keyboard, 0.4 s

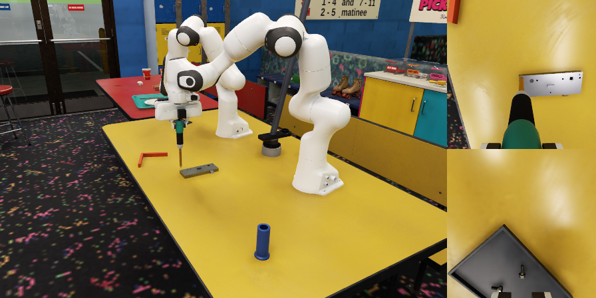R -257 672 2161, 0 100 0, 99 0 17, 17. L -185 481 1414, 0 100 0, 91 0 41, 34. Camera 711, 0 39 92, 100 -1 0

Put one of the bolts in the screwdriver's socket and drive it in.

L> d2 f5 s3 x34
